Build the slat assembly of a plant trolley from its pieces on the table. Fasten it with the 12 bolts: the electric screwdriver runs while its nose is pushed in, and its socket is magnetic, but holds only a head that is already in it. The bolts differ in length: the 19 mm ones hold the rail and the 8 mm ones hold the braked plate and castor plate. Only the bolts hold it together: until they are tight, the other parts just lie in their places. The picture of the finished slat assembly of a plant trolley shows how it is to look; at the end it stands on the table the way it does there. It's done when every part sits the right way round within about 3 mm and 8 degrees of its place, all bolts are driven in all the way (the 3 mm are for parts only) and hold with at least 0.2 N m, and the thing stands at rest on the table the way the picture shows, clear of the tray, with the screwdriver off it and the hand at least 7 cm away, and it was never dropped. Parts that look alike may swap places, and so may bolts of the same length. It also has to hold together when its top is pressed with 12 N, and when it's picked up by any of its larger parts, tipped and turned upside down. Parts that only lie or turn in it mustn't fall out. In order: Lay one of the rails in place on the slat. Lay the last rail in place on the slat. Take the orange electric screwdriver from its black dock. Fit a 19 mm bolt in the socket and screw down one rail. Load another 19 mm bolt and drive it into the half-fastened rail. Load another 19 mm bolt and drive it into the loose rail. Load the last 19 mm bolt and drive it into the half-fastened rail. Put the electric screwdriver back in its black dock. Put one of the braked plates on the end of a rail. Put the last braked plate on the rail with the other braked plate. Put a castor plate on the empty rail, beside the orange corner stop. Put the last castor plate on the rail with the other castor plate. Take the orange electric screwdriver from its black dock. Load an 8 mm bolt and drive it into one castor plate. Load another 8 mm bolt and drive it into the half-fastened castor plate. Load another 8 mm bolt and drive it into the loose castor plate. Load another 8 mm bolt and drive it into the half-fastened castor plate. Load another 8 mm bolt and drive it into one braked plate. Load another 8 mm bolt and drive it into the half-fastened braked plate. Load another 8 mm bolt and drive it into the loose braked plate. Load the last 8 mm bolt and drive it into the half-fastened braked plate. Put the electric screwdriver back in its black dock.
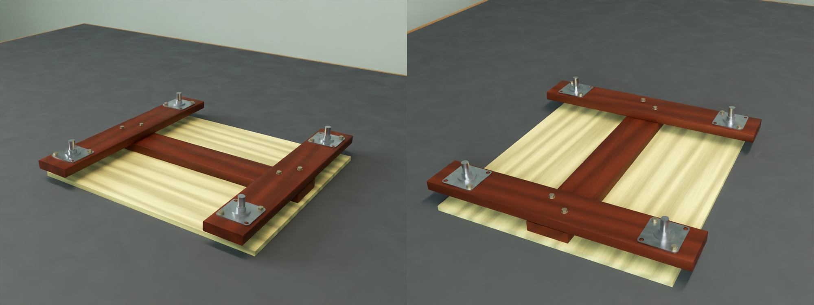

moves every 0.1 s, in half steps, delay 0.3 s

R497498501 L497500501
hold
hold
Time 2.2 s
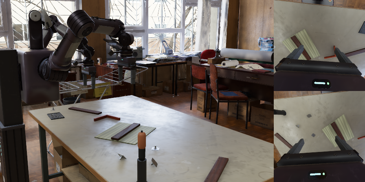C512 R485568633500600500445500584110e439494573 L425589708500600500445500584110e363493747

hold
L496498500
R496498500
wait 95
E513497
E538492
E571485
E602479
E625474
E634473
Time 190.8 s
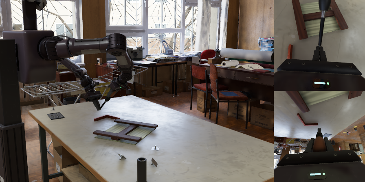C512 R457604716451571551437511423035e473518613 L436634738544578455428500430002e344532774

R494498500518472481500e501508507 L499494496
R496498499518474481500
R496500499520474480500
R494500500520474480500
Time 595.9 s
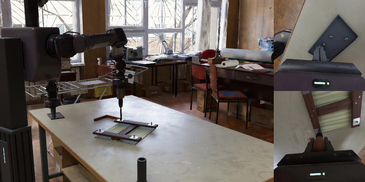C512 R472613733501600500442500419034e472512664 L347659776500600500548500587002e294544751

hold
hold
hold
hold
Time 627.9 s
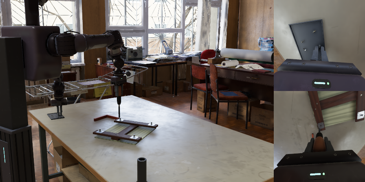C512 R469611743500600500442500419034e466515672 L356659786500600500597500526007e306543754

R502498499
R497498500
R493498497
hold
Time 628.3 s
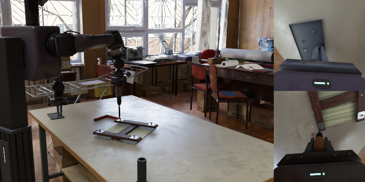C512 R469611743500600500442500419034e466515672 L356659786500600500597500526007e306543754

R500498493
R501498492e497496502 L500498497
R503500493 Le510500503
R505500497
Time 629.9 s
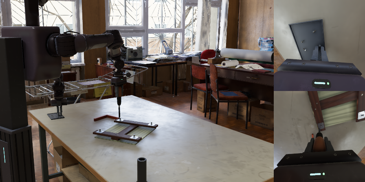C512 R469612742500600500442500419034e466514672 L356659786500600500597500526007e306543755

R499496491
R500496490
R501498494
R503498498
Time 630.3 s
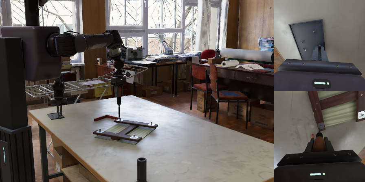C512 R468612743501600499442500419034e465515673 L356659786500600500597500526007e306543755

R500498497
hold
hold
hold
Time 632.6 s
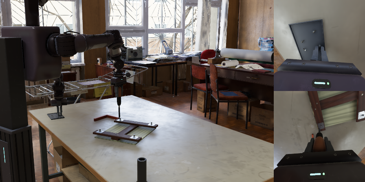C512 R469612742500600500442500419034e466515672 L356659786500600500597500526007e306543755

R500498497
R500500497
R500504497
R500508497
R500508497
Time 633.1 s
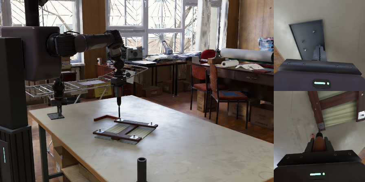C512 R469612743500600500442500419034e466515672 L356659786500600500597500526002e306543755

R500508497
hold
hold
hold
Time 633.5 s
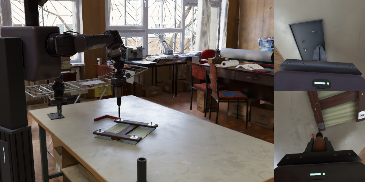C512 R469613743500600500442500419034e465515673 L356659786500600500597500526002e306543755

hold
hold
hold
hold
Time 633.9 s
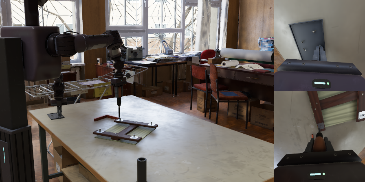C512 R469613743500600500442500419034e465515673 L356659786500600500597500526002e307543755

R500506497 L499494498
R500508497 L499488498
L502478496502504499500
R500508497 L509470491500510497500
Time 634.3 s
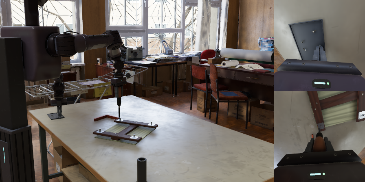C512 R469613743500600500442500419034e465515673 L356659786500600500597500526002e307543755

L524470483497524495500
L539472472497542492500
R500508497 L557476462496558488500
L571482455496572483500
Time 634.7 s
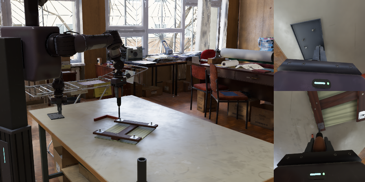C512 R469613743500600500442500419034e465516673 L357654785502600500598498520002e304541755

R500508497 L576486448497578482500
L578486447501580480500
L576484448503580476500
L573482448504580475500e533490506
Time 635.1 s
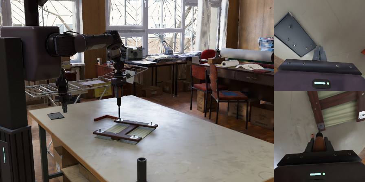C512 R469613743500600500442500419034e465516673 L371650777510599494595488472002e306538756

L575482449506580474500
L577484450507578473500
L576486451511576470500
L575484449514576468500
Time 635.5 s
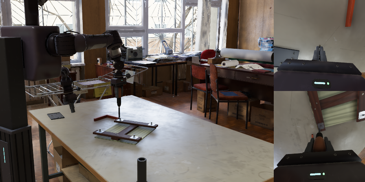C512 R469614743500600500442500419034e465516673 L385647767520597487564477427002e312537757

L572482449517576468500
L572480449518574467500
L570480453517566468500
L562480456515556472500
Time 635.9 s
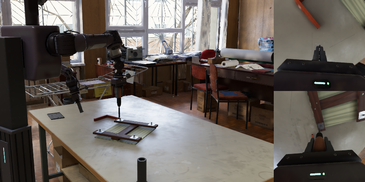C512 R469614743500600499442500419034e465516674 L402644756532593479505477403002e320536758

L549478465511538480500
L535478473506524488500
L522482482504512492500
L512486489
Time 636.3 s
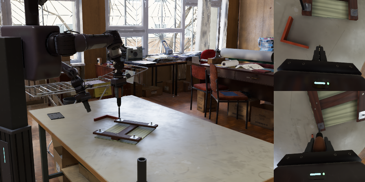C512 R469614743500600500442500419034e465516673 L419639745541587472449496414002e328534758

L505492497
R498506497
hold
R499508498
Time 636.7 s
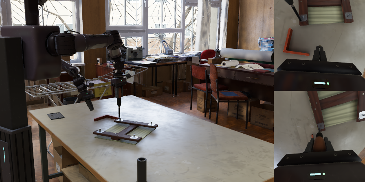C512 R469614743500600500442500418034e465516673 L424635742543586471443501418002e331533758

hold
hold
R499508496
hold
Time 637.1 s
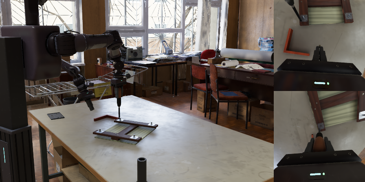C512 R469614743500600500442500419034e465516673 L424635742543586471443501418002e331533758

hold
R500508497
hold
hold
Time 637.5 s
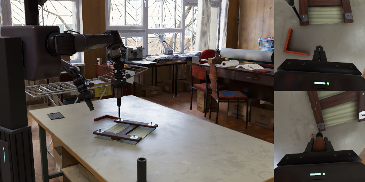C512 R469614742500600500442500419034e465516673 L424635742543586471443501418002e331533758

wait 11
R499506498
R499504498502498499500
R499500498502496499500
R498498497502496499500
R498496497502496499500
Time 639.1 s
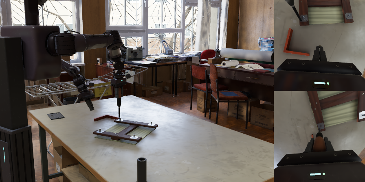C512 R469614743500600500442500419034e465516673 L424635742543586471443501418002e331533758

R499492496
R499490496
R498484497
R498482497
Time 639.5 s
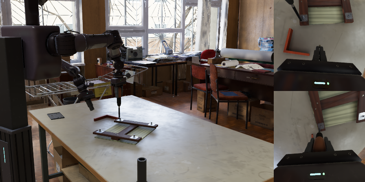C512 R468613743501600500444500417034e465515673 L424635742543586471443500418002e331533758

R498488497
hold
hold
hold
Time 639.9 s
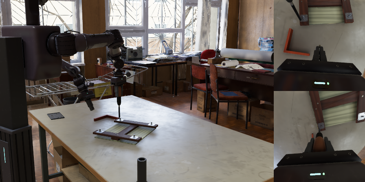C512 R469611743501600500444501417034e466514672 L424635742543586471443500418002e331533758

R499496496
hold
hold
hold
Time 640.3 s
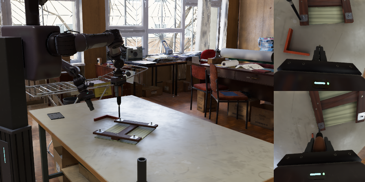C512 R469611743501600500444501417034e466513672 L424635742543586471443500418002e331533758

hold
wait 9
R498492497
R498484497
R495474493503500505500
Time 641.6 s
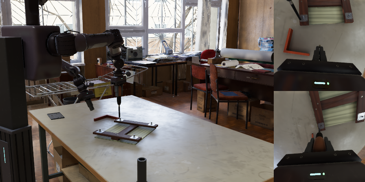C512 R469611743501600500444501417034e466513672 L424635742543586471443500418002e331533758

R491468487507500510500
R480470475514500520500
R466478463520500532500
R457490450529500544500
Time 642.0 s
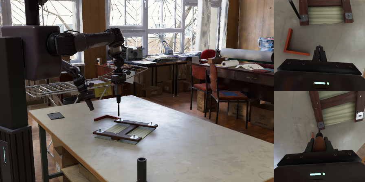C512 R468607742498600502444501417034e467512671 L424635742543585471443500418002e331533758

R448498444534502552500
R448498444535502553500
R453496448532500548500
R463496458524500537500
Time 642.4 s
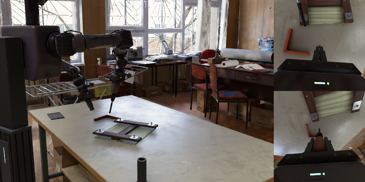C512 R460604734472594520444501417034e480514652 L424635742543585471443500418002e331533758

R474496474517500524500
R485496489509500513500
R492498496503500505500
hold
